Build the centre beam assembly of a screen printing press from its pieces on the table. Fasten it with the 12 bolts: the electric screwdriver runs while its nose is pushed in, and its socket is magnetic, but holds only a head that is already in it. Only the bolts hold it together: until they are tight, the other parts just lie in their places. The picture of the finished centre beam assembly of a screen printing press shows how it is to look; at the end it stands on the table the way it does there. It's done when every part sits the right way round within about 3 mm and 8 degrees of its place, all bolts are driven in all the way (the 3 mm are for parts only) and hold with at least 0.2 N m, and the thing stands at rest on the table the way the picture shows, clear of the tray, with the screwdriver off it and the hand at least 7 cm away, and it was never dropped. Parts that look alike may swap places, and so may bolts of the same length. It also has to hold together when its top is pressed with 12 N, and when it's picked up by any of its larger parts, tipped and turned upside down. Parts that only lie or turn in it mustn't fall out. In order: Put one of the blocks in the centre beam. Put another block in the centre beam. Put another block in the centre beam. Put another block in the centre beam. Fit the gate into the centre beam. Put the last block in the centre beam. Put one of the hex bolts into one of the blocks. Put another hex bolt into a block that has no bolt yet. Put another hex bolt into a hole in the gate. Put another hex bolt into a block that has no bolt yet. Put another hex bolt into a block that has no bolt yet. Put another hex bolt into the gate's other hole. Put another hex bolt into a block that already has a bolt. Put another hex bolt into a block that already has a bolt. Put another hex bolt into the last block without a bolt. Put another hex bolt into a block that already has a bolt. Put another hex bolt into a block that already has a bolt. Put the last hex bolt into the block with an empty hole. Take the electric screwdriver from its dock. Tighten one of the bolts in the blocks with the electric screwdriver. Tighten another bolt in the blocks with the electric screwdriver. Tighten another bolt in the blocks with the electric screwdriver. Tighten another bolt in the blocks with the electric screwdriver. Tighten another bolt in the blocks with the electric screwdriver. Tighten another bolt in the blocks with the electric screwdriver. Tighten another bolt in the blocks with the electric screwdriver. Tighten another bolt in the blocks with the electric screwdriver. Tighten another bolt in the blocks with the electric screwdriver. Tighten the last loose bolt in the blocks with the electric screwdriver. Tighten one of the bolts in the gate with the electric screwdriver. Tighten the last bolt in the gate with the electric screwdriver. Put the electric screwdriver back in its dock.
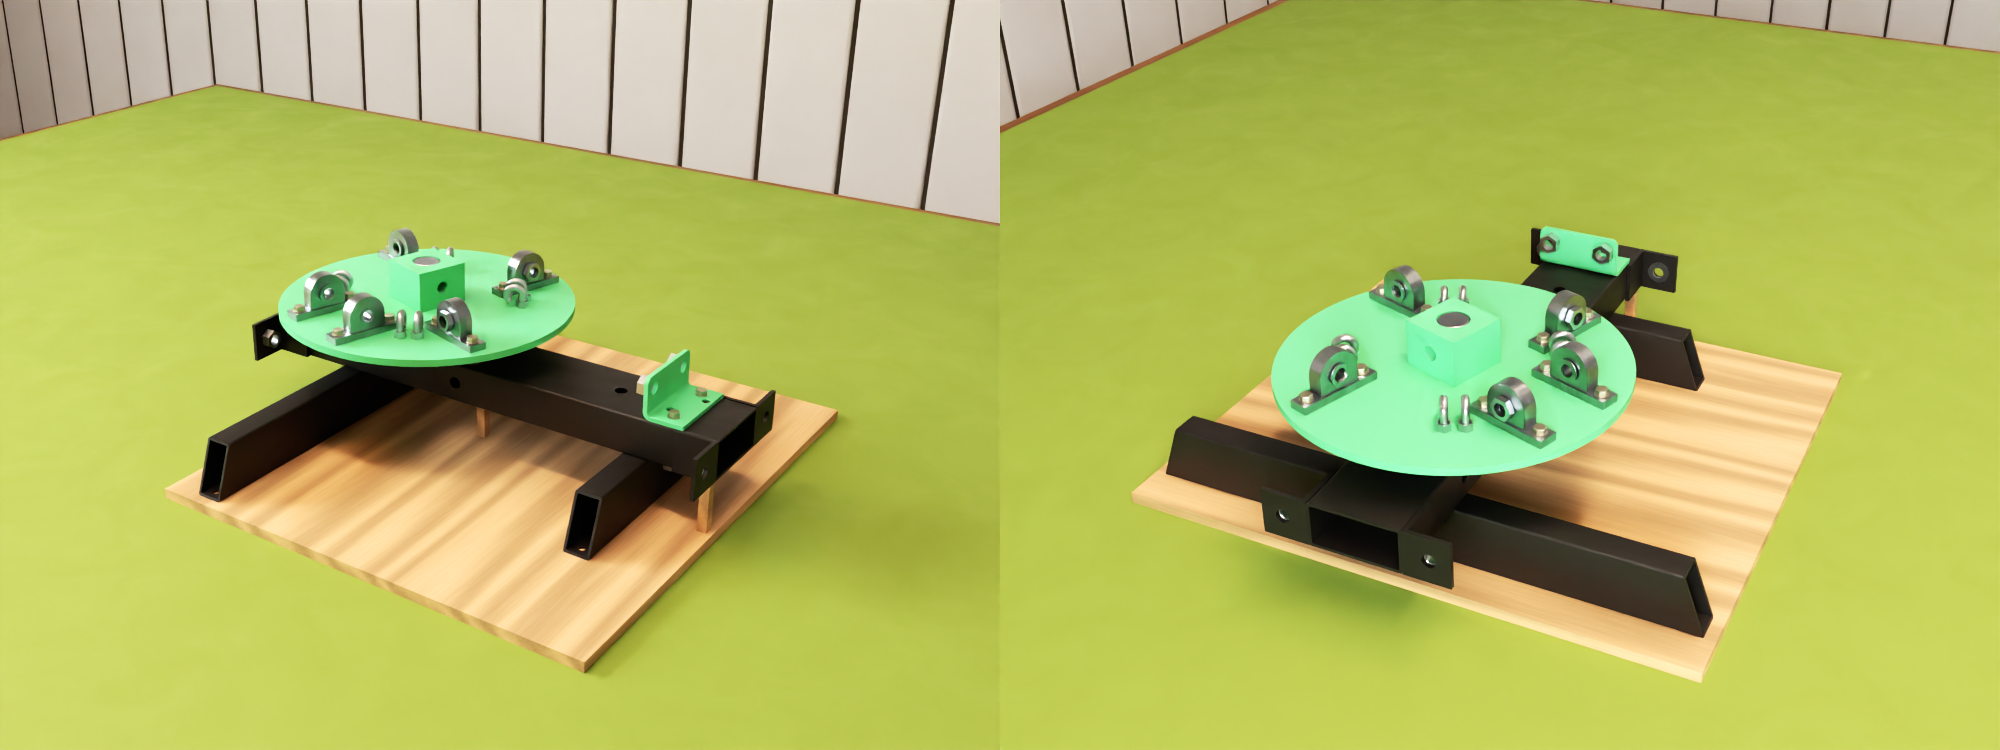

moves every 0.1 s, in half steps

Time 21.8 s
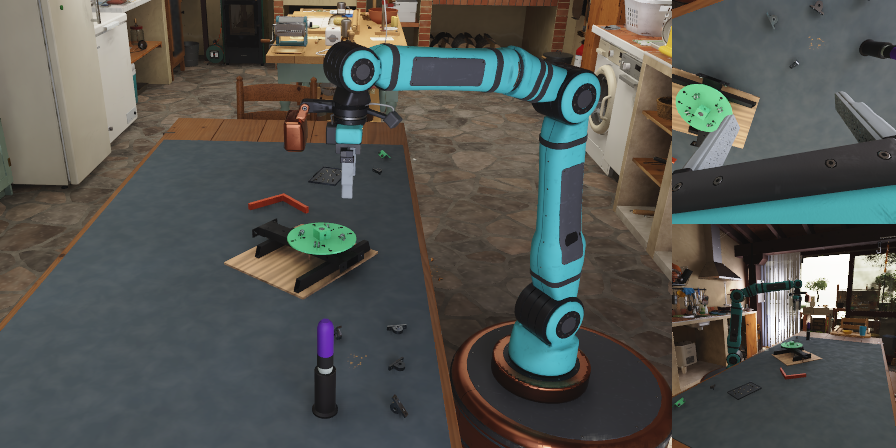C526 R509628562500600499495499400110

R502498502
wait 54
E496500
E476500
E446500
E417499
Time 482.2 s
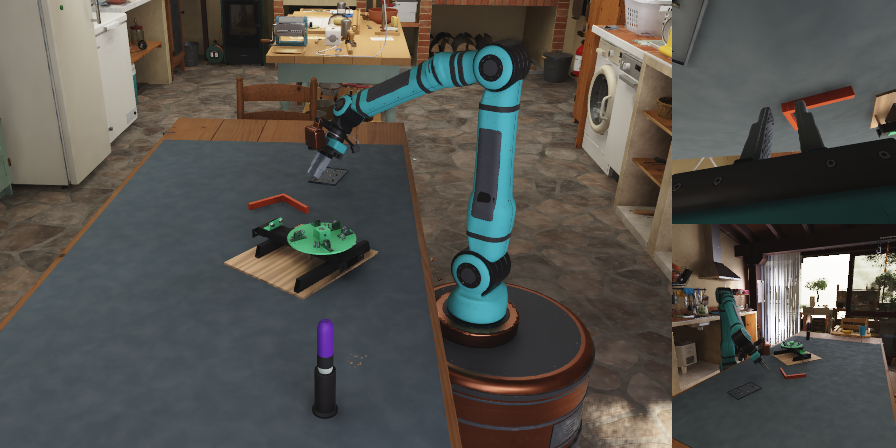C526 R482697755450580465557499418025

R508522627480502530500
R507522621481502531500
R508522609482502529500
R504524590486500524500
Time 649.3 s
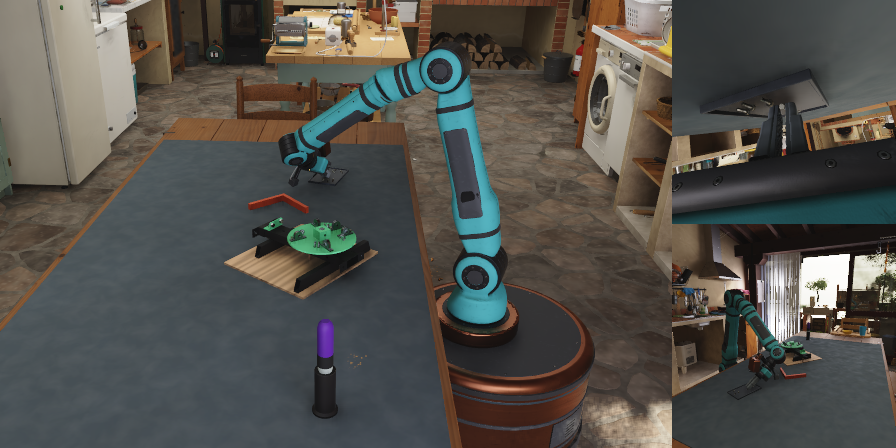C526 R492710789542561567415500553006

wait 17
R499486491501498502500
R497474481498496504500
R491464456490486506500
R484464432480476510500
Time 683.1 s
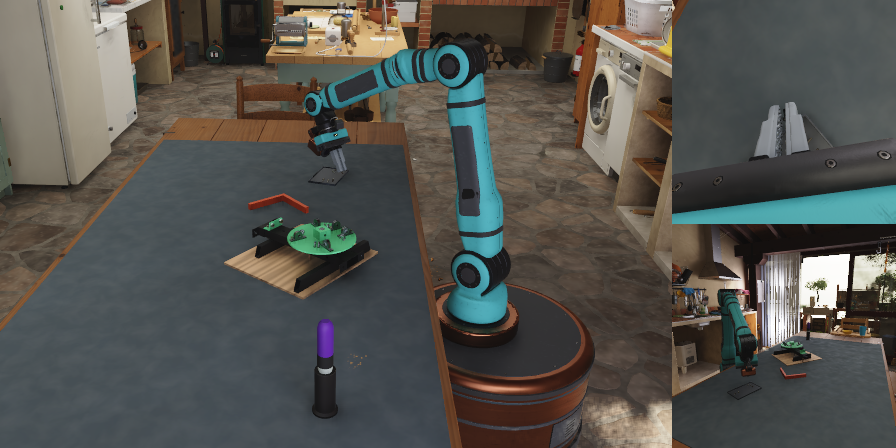C526 R505701773533588465427500431006

R507476374520456525500
R507478371518456527500
R506478370516456528500
R503478368515456529500
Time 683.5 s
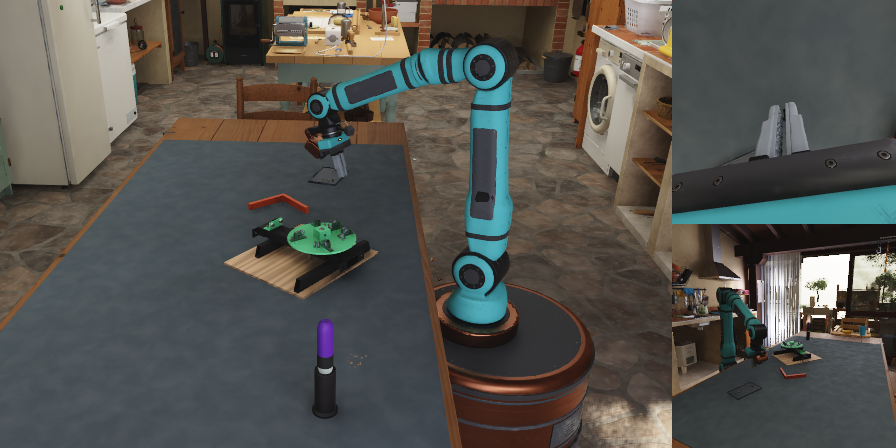C526 R506697750525596485450500413006

R500476366513456530500
R502476365511456530500
R504474366507456532500
R504474367505456532500
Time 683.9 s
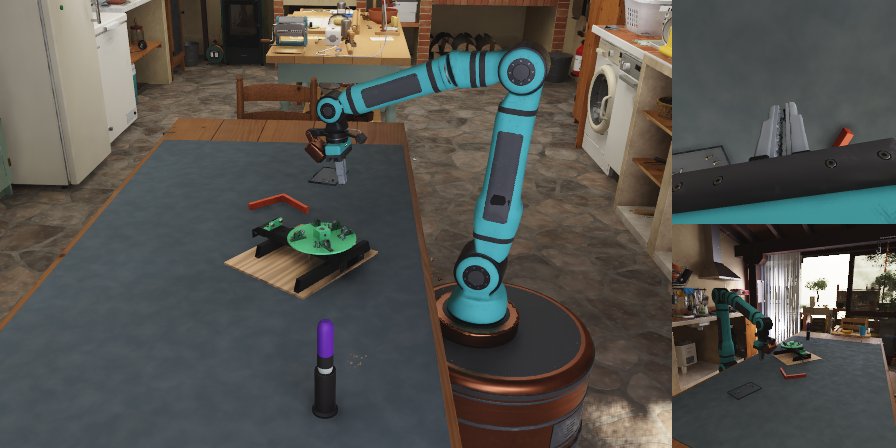C526 R506693728512599498473501404006

R504476366503454534500
R502480365501454535500
R500482363499454535500
R499484362497454534500
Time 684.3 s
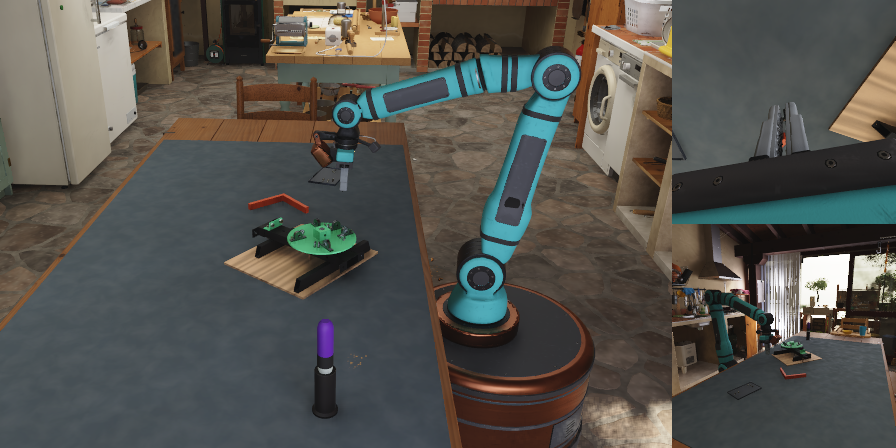C526 R506690706493600501499501400006

R498484362494452534500
R499484364492452534500
R500484363490450535500
R504486362487450534500
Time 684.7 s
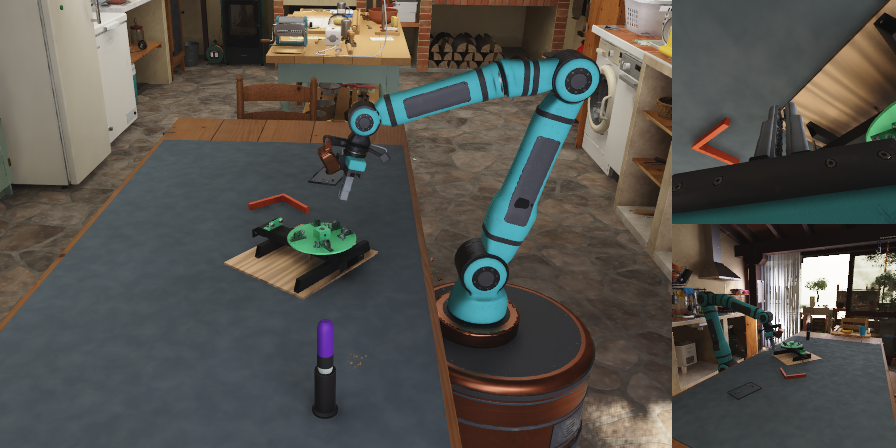C526 R506688684475597494526501403006

R507486363484448535500
R509488363479446535500
R507488372477448534500
R505490383477450531500
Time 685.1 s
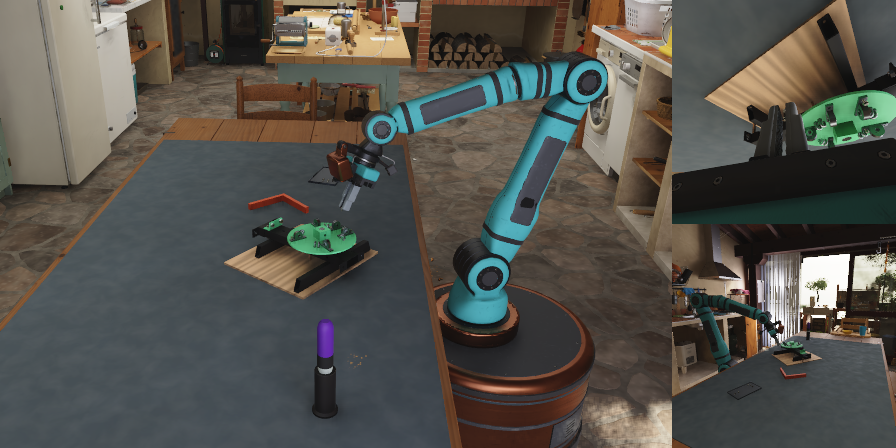C526 R507686662461589477553501415006

R502496409482460522500
R501504434488474513500
R500510462492486507500
R499510480
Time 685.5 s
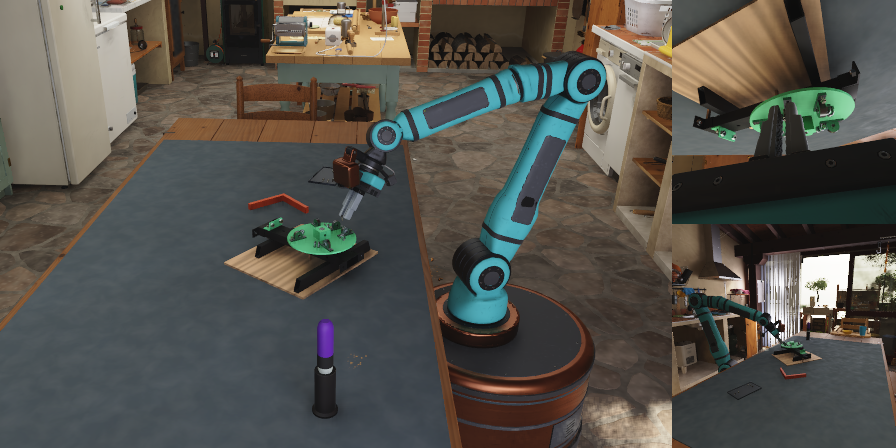C526 R507687649458583463567501426006

R500506494
R500504497
hold
hold
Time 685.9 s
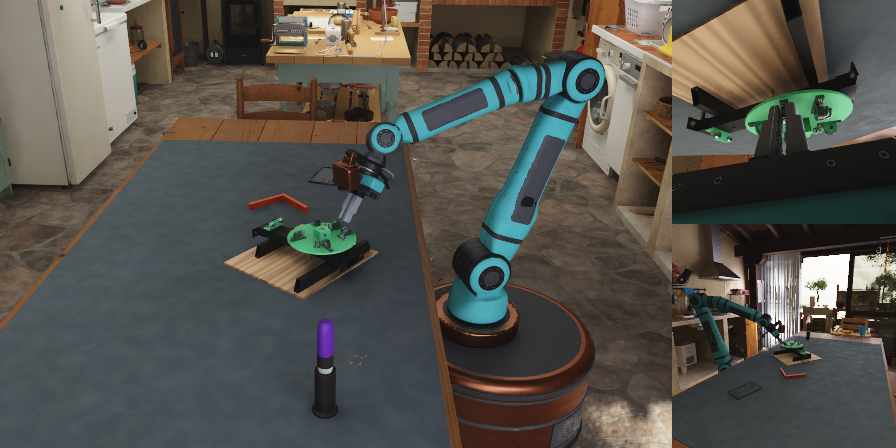C526 R507688649458582462568501426006

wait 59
R500500500
R500504500
R500506500
R501506499
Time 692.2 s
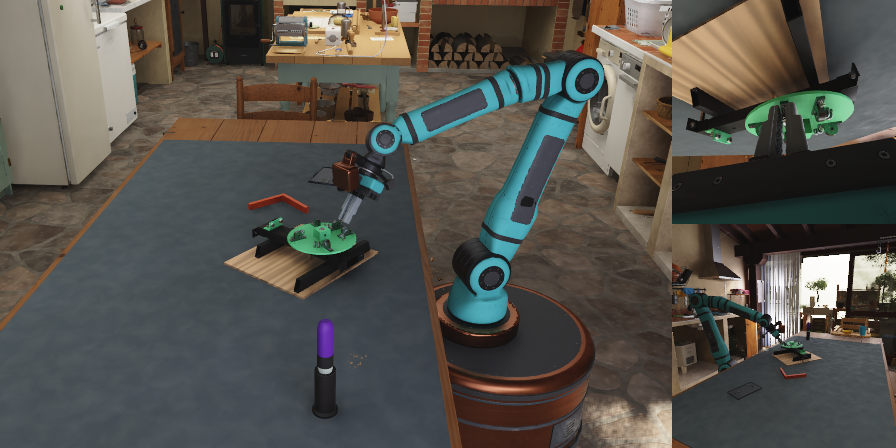C526 R506689648458582462568501426006

R501504499
R501504499
hold
R503502500
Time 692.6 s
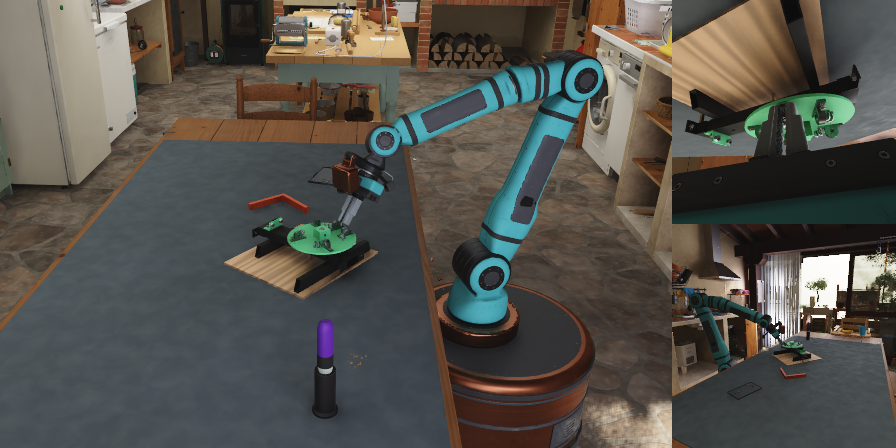C526 R506689648458582462568501426006

hold
R501502499
R501502499501500499500
R500504500
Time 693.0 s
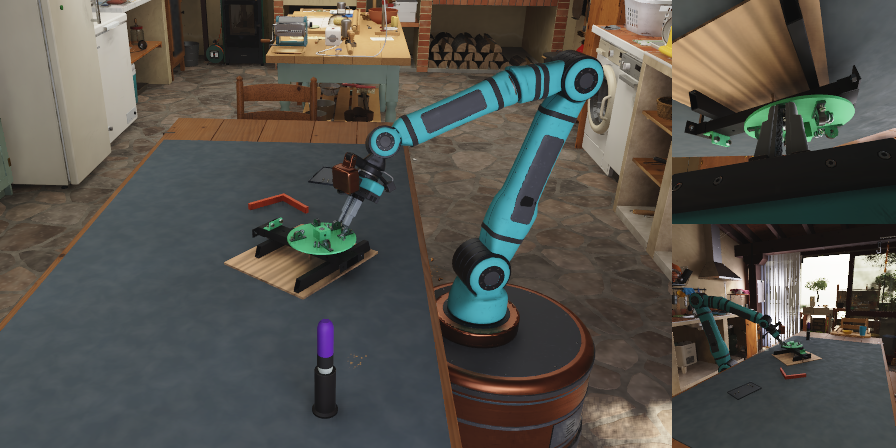C526 R506690648458582462568501426006

hold
R501500501
hold
hold
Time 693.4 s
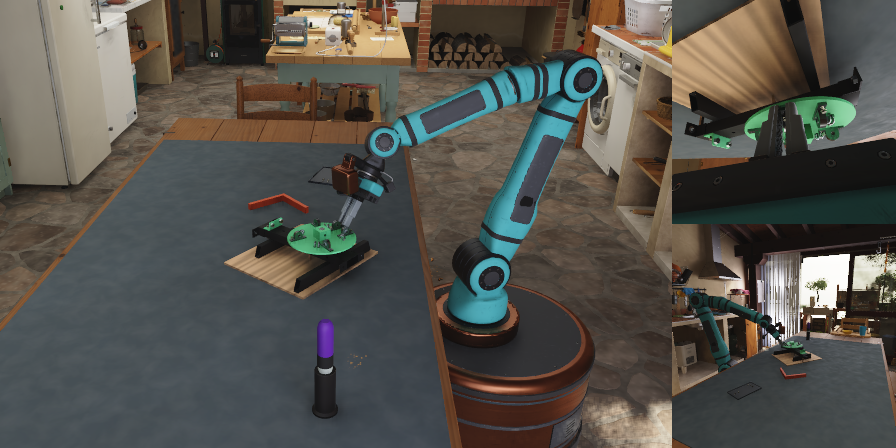C526 R506690648459583462568500426006

hold
hold
hold
hold
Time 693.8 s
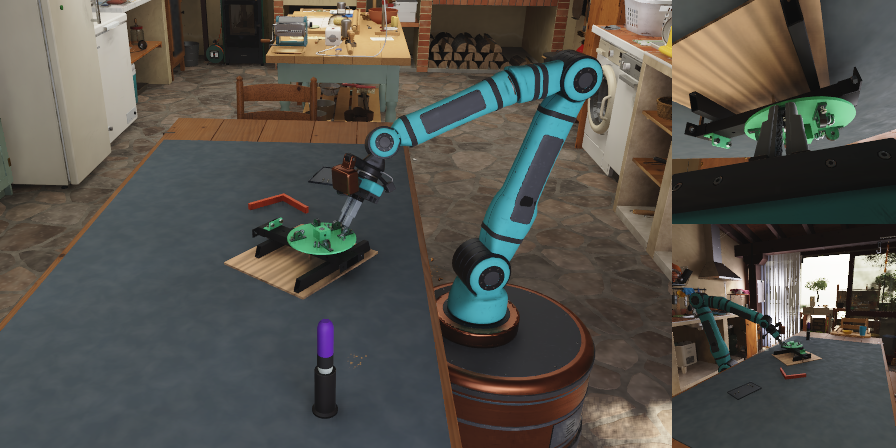C526 R506690648459583462568500426006

hold
hold
hold
hold
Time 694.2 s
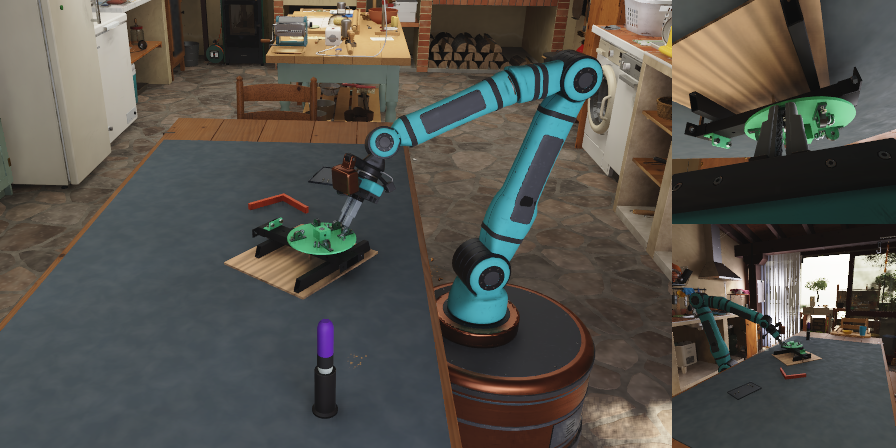C526 R506690648459583462568500426006

hold
R503498500500500500515
R503498500500500500504
hold
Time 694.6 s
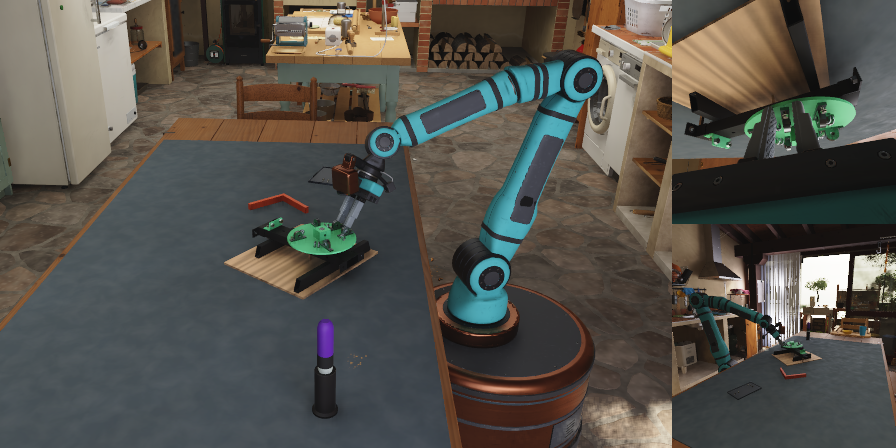C526 R506690648459583462568500426011

hold
hold
R500498500
hold
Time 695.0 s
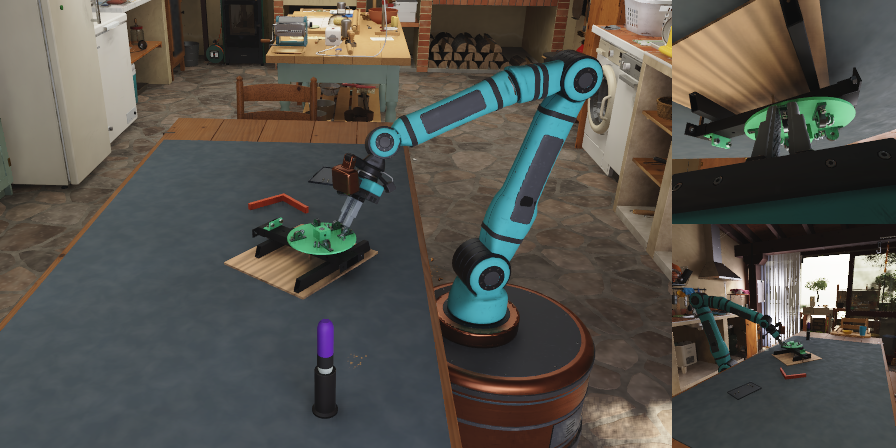C526 R506690648459583462568500426010

hold
hold
hold
hold
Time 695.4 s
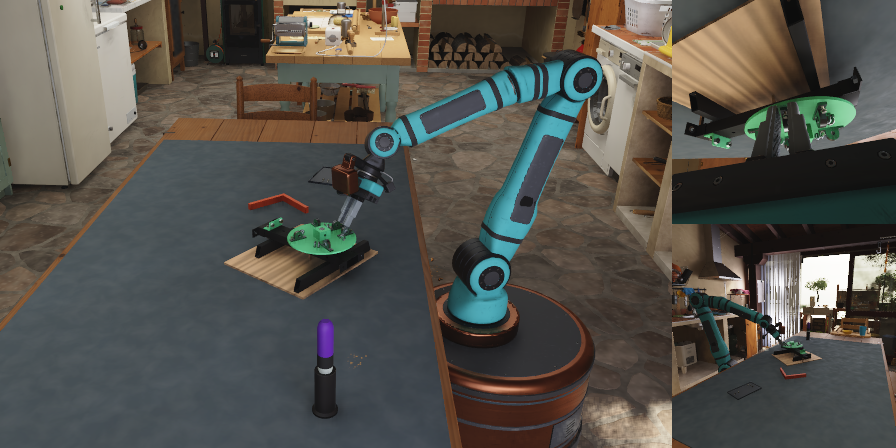C526 R506690648459583462568500426010

hold
hold
hold
hold
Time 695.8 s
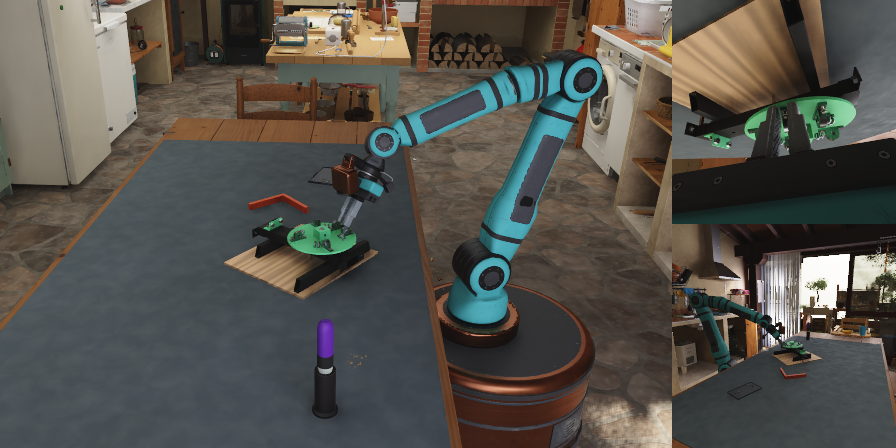C526 R506690648459583462568500426010

hold
hold
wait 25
R502490504
R500480511
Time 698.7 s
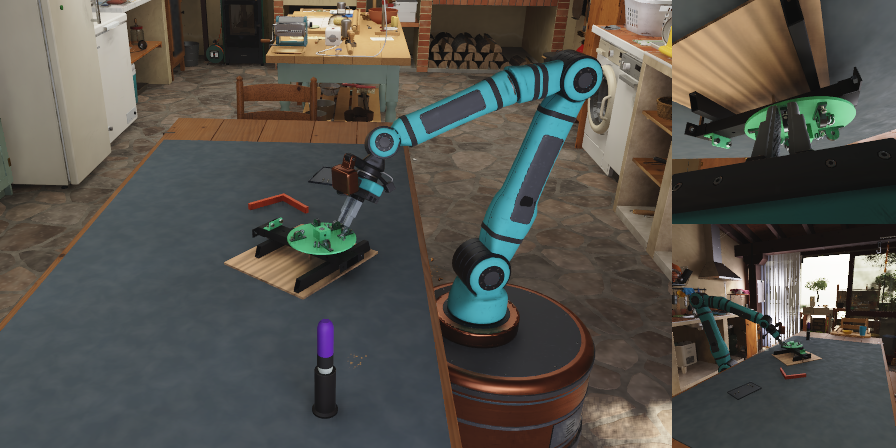C526 R506690648459583462568500426010

R500476530497496503500
R500484557496490504503
R496494581495484506500
R495502598494480506500
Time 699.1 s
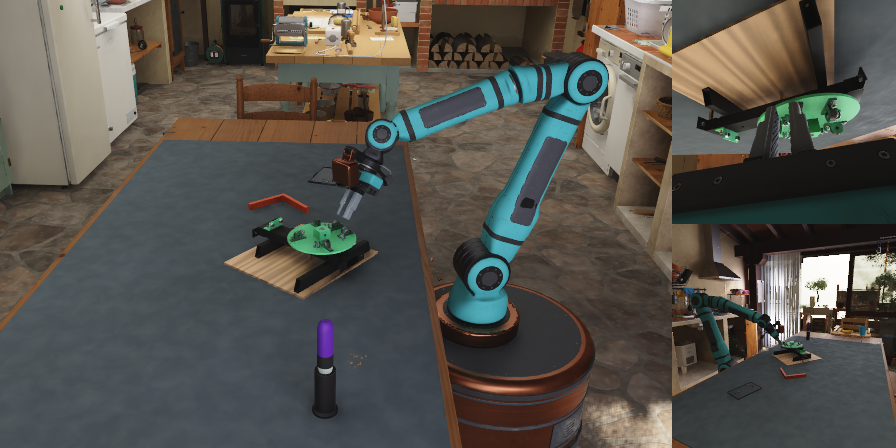C526 R506688654459582460570500429013

R493506606494480506505
R492506612494480505500
R493506616494480505505
R492508621494480505500
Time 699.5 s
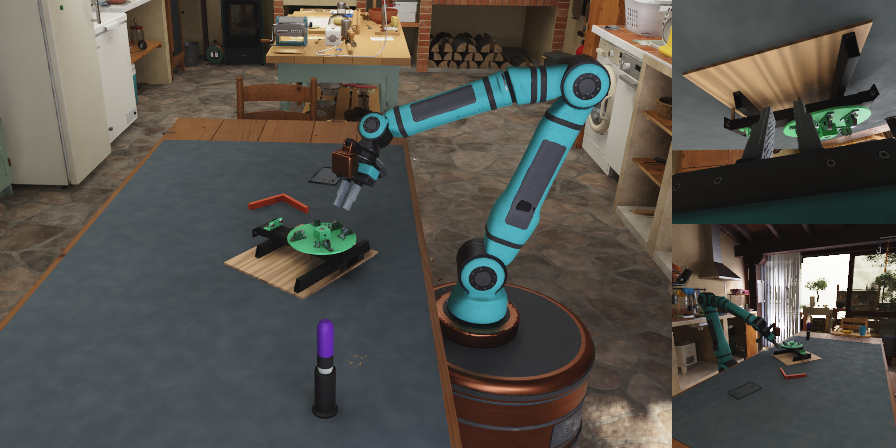C526 R505689673461578451579500438023

R491508624494480505503
R490510627494480505500
R490512629495480503500
R491512628495480503500
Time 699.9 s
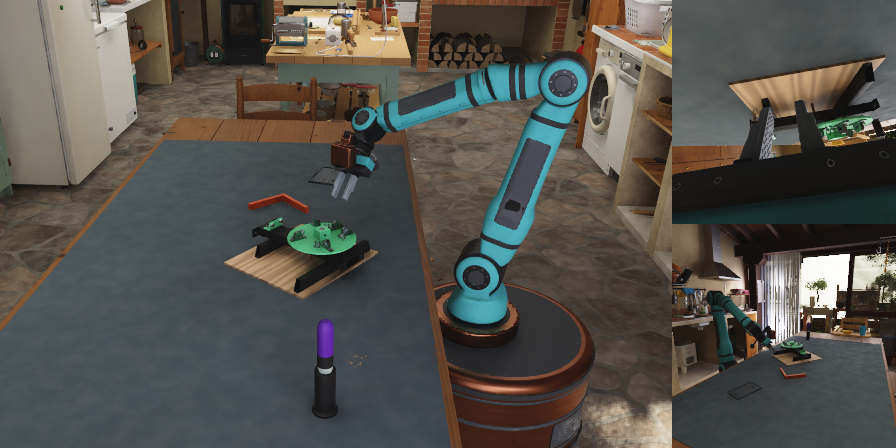C526 R503690694465575444585501447026

R494512626495480503500
R493510627493480504500
R492510627493480504500
R491512628494480501500
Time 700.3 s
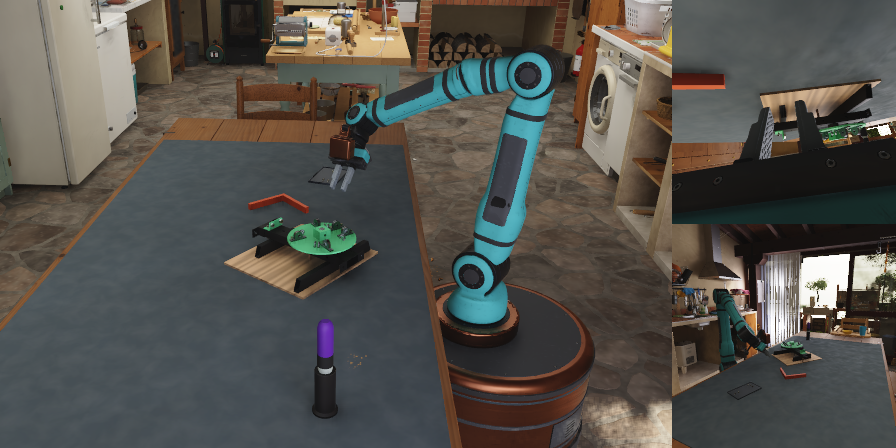C526 R501692714470572438590501457026

R492516628494480501500
R492518626494480501500
R491520627493480503500
R492518627493480503500
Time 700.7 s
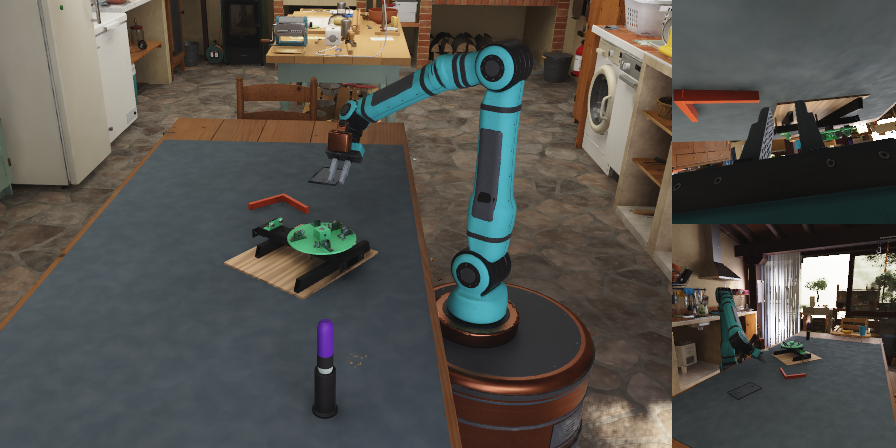C526 R500695735476569432595501467026

R492520630492478501500
R492522628494478500500
R492524627494478500500
R492526626492478500500
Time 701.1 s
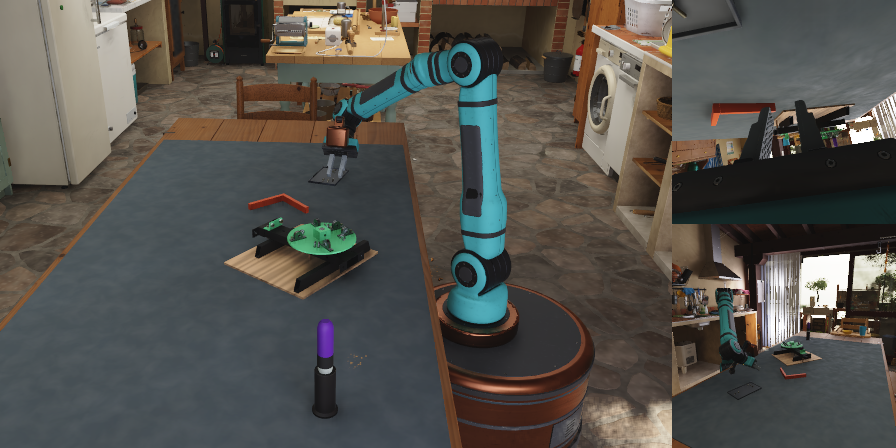C526 R498698756483566426598501479026

R494526622492478500500
R494528609492478501500
R496528590494480501500
R498528561496486500500
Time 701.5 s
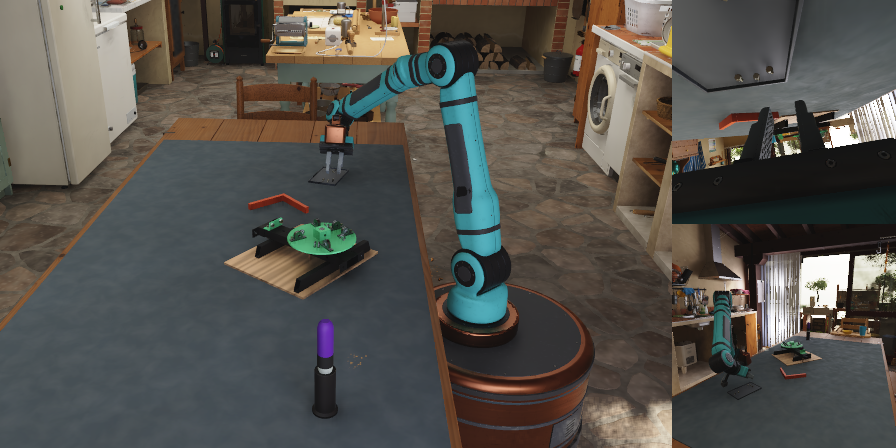C526 R497703775492562422600501491026

R498526538498492500500
R499516518498496500500
hold
hold
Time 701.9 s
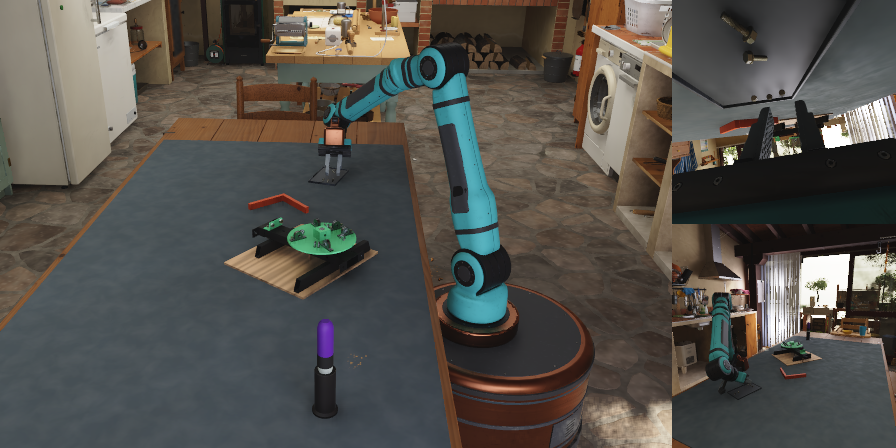C526 R497706780495561421600501495026

hold
hold
R502498498
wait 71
R502498498500500500486
R502502498500502500500
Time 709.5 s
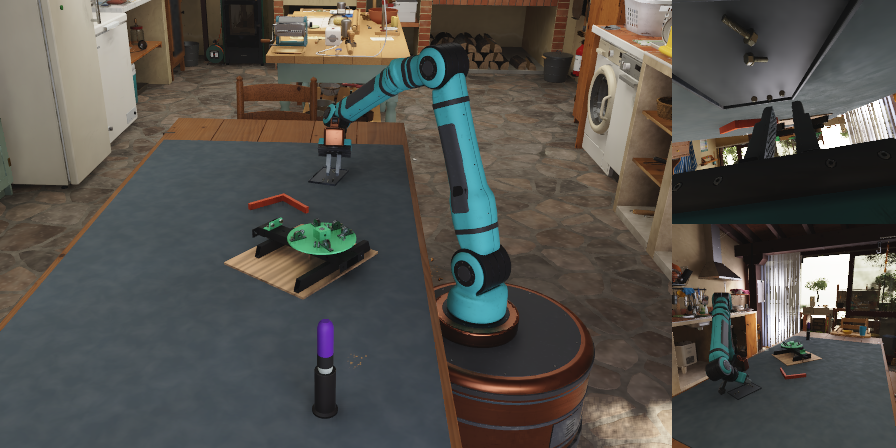C526 R497706780495561421600501495012

R504508498500504500500
R504512498
R504512496
R504510496
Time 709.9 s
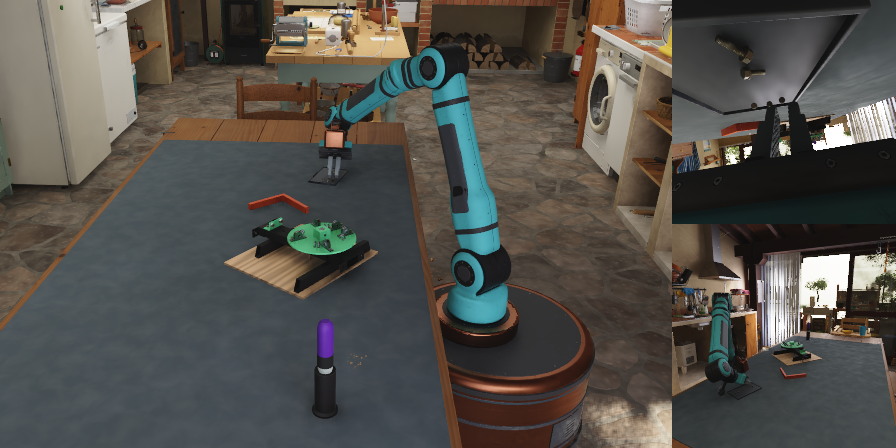C526 R497709779494561421600501493012

R504508496
R502506496
R502504498
R502502498
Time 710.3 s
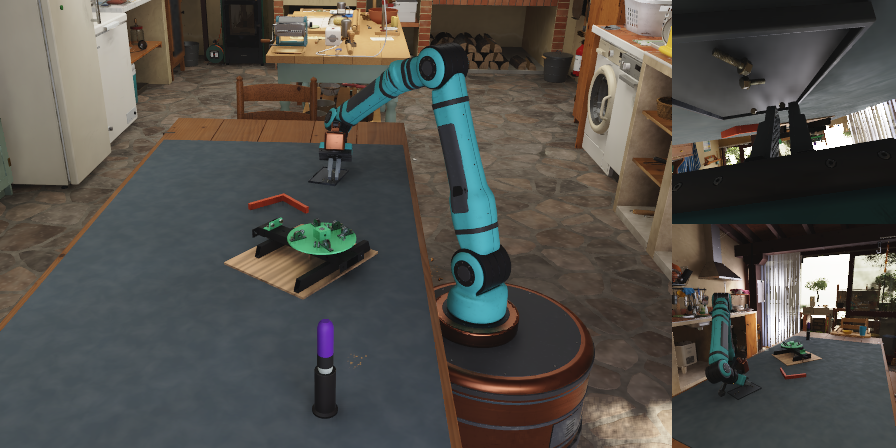C526 R497710779494561421600501493012

hold
hold
R502498498500500500488
hold
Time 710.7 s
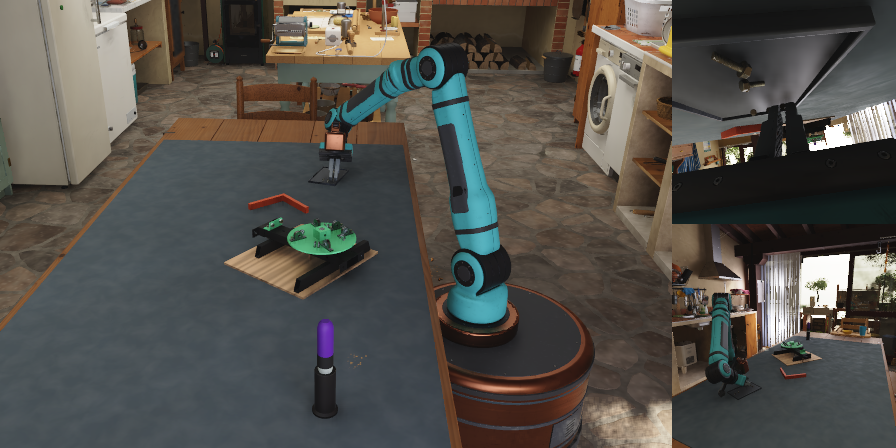C526 R497710779494561421600501493006

R502498498
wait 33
R502486496
R501470490
R498452474506494500500
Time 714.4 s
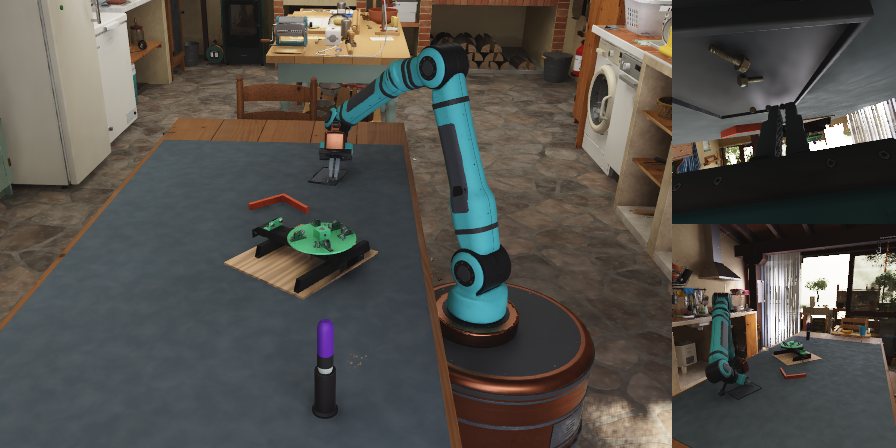C526 R497709779494561421600501493006

R495440454514484499500
R491436430522472498500
R490436410528462499500
R490440398530456502500
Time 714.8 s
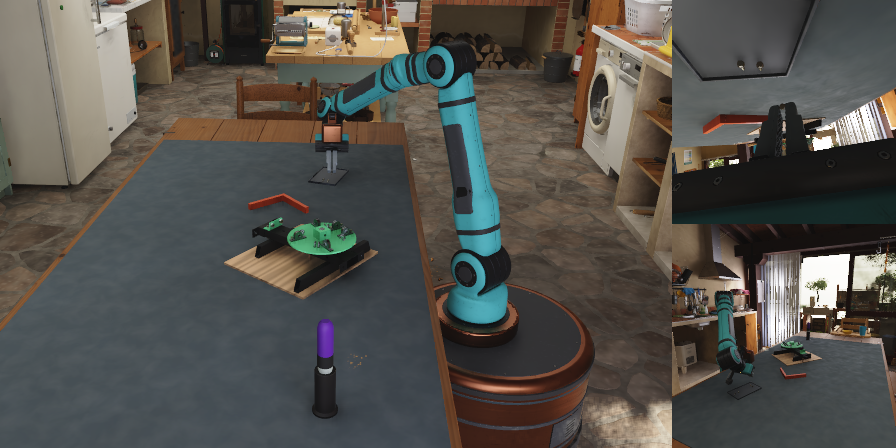C526 R496700769504568427600500506006

R490448391532452504500
R491454388532452506500
R491458384531454506500
R492460382531456508500
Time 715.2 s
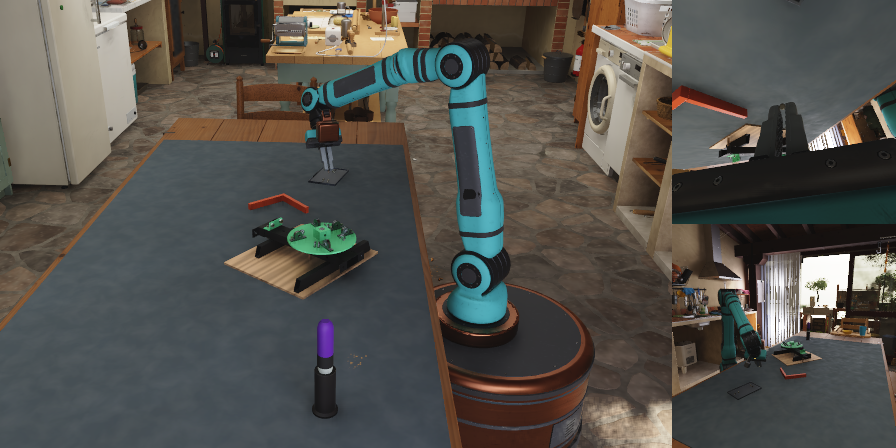C526 R494692751520581444595499532006

R490464379530456510500
R489468377529456514500
R491468376526456515500
R490470375525458516500
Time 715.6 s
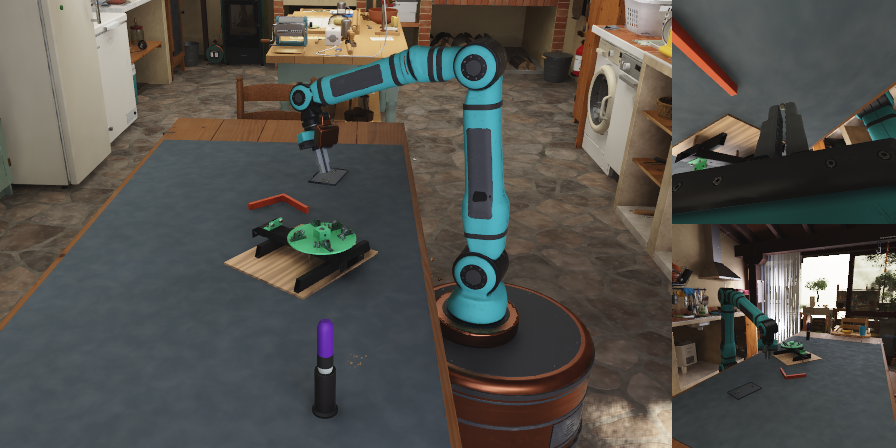C526 R492687732526590465584497554006

R490472375525458516500
R490474374524458518500
R492476374523458519500
R491478374521458522500
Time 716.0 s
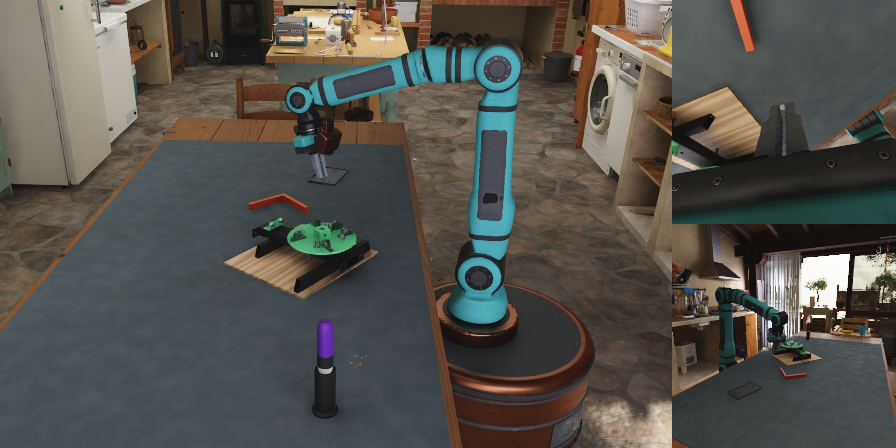C526 R490683711524596485569494572006

R490482374519458523500
R489484373518458524500
R488484371518458527500
R488486371516456528500
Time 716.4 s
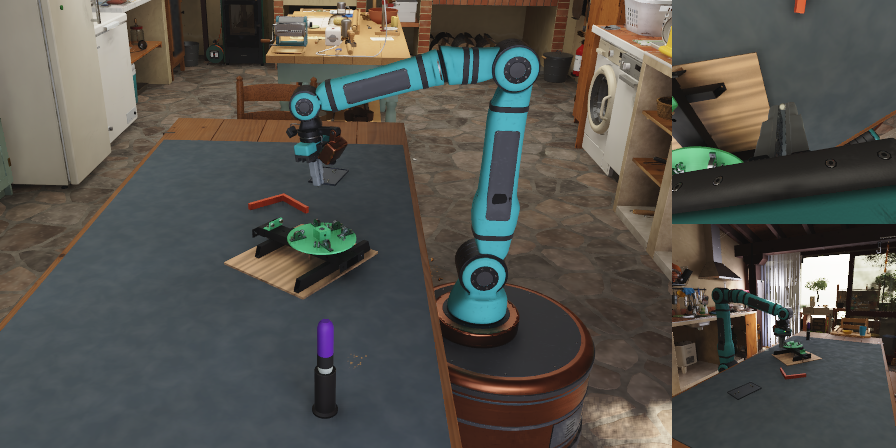C526 R489681693515599499553493585006

R486488371515456529500
R487490370513454529500
R489490367512454532500
R490492365508452533500
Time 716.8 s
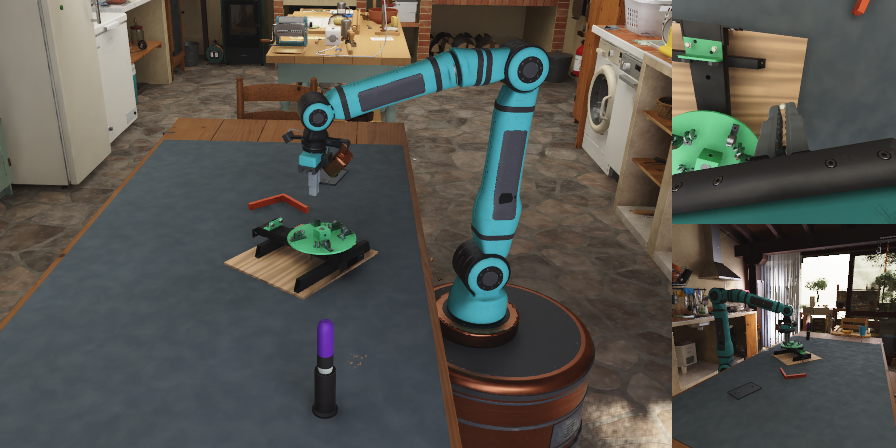C526 R486679669495599511528491595006

R491496365507452536500
R489502365505450538500
R490510366502448538500
R491518376500450538500
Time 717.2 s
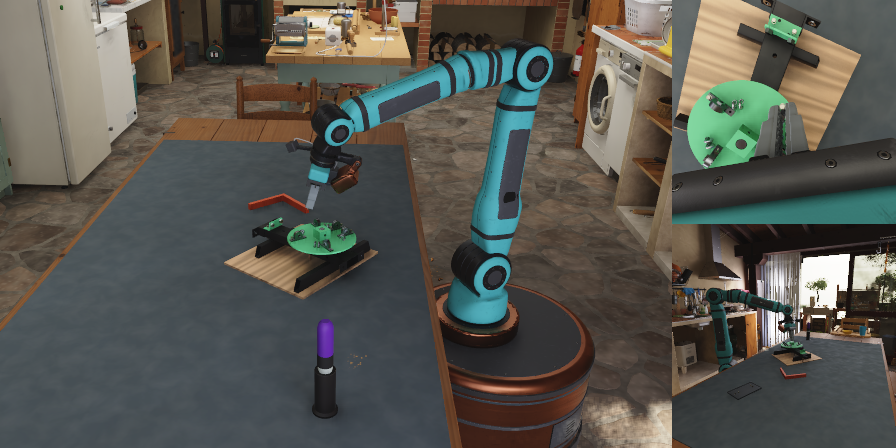C526 R485679650475596512506490599006

R494524390497454536500
R497534418497464528500
R499538446
R500536472
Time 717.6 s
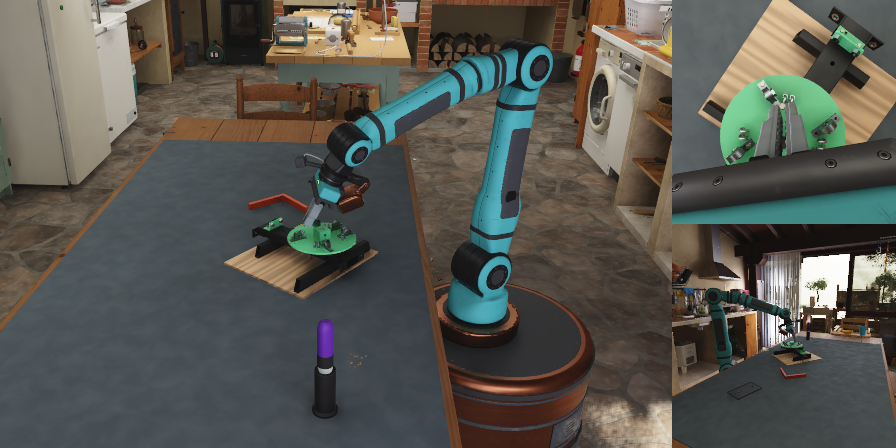C526 R484684632455589503483489598006

R502526490
hold
hold
R502500502
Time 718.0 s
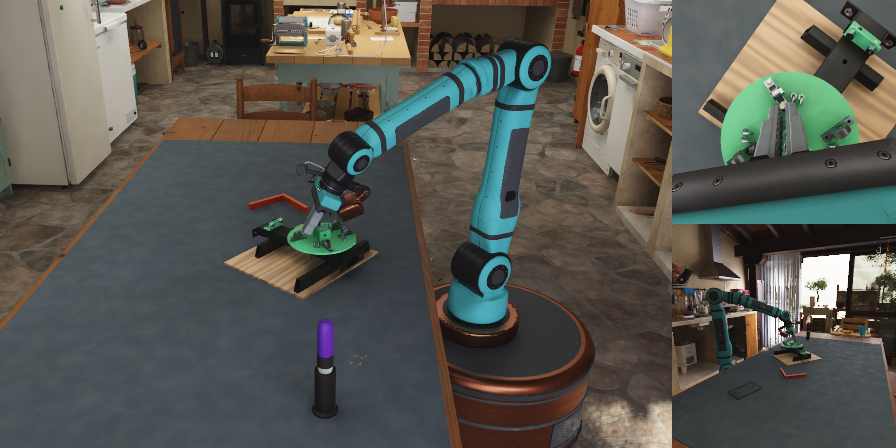C526 R484688631454589502482489598006

hold
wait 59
R502500502496502499500
R500502502492504497500
R502504502492504497500
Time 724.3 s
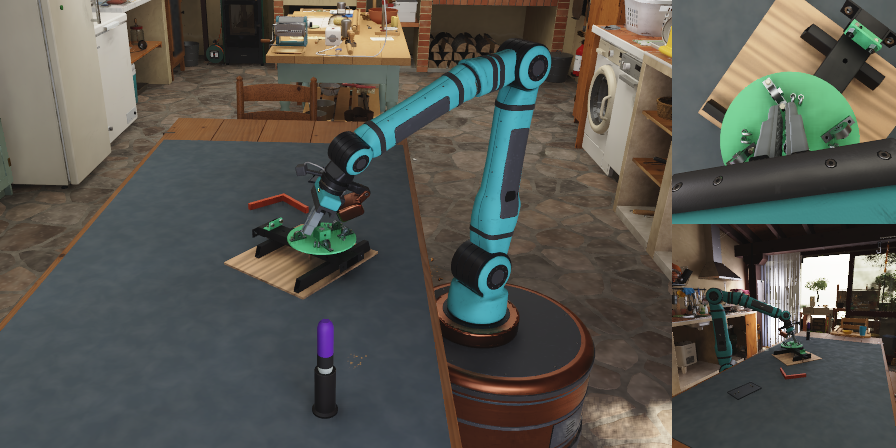C526 R484688631455589501483491598006

R502504502
R502504502
R502502502
hold
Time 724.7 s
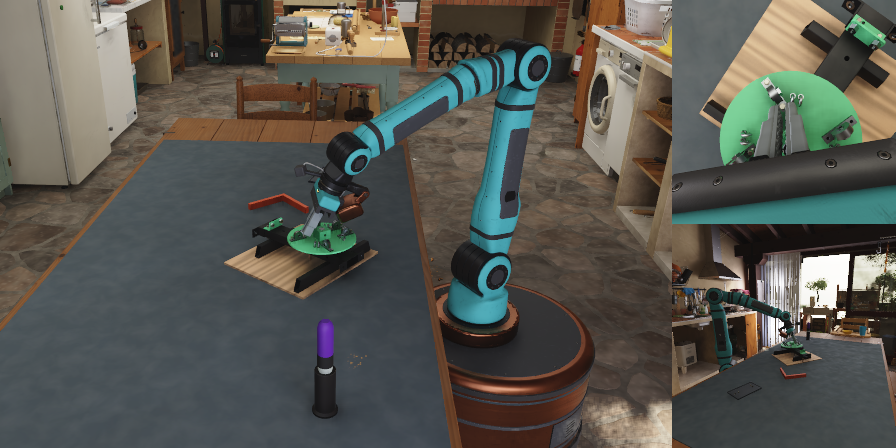C526 R484689631456590499484493598006

R502500502
hold
R504500503
R504500501
R504500501
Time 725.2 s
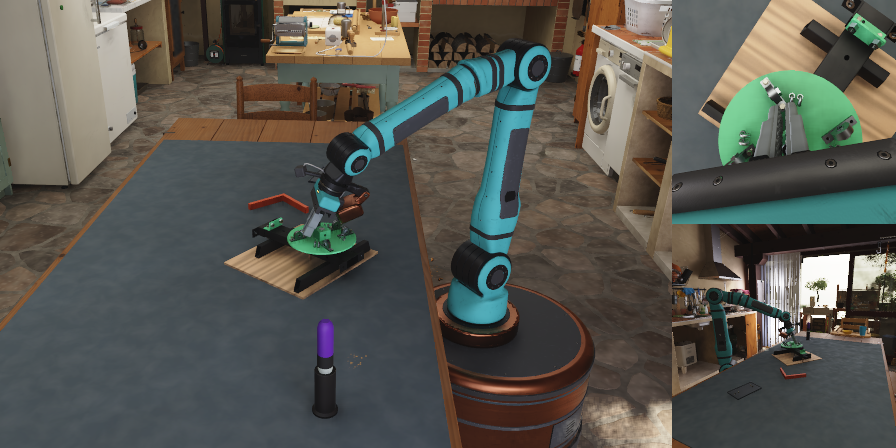C526 R484689631456590499484493598006

R502500500
hold
hold
hold
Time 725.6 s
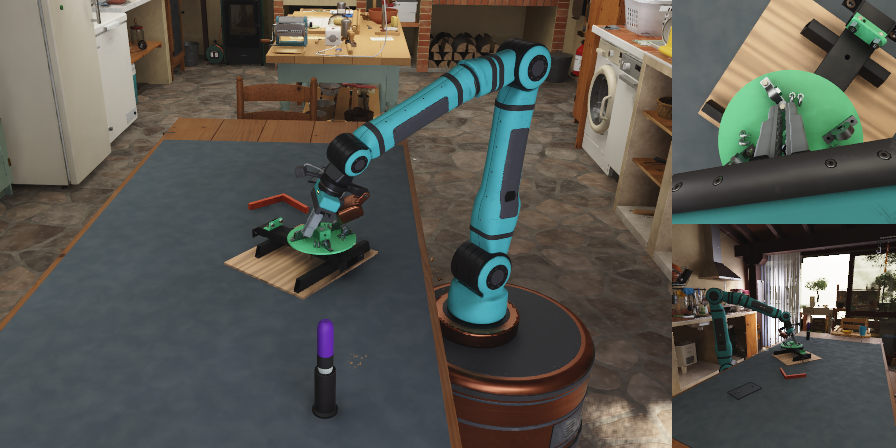C526 R484690631456590499484493598006

hold
hold
hold
hold
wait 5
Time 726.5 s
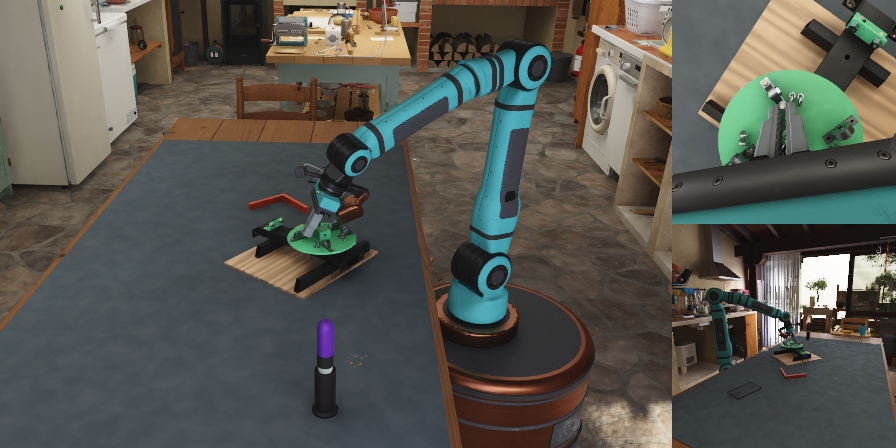C526 R484690631456590499484493598006

R502498500500500500514
R502498500500500500504
hold
hold
